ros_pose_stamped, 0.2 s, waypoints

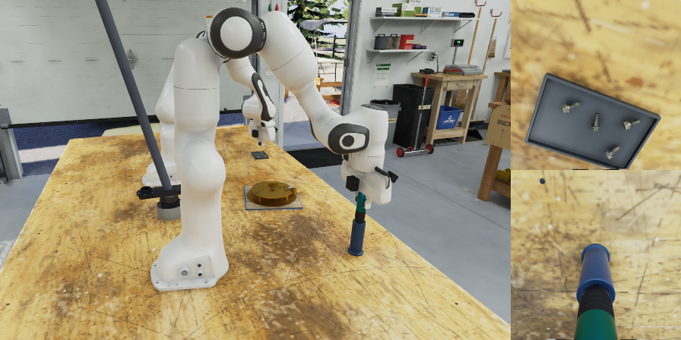R 531 -432 179, 1 0 -100, -1 -100 0, 30. L 547 532 72, 0 0 -100, 30 -95 0, 9. Camera -75 -1236 654, 29 88 -37, 95 -32 0
right_pose: {position: {x: 0.5309, y: -0.4323, z: 0.1791}, orientation: {x: 1.000, y: -0.003, z: 0.003, w: 0.002}}
right_gripper: {position: 0.0297}
left_pose: {position: {x: 0.5474, y: 0.5316, z: 0.0716}, orientation: {x: 0.989, y: 0.150, z: -0.002, w: 0.002}}
left_gripper: {position: 0.0088}

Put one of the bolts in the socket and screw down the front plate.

right_pose: {position: {x: 0.5307, y: -0.4315, z: 0.1791}, orientation: {x: 1.000, y: -0.002, z: 0.003, w: -0.001}}
right_gripper: {position: 0.0009}
left_pose: {position: {x: 0.5554, y: 0.5325, z: 0.0595}, orientation: {x: 0.994, y: 0.113, z: -0.001, w: 0.002}}
left_gripper: {position: 0.0069}
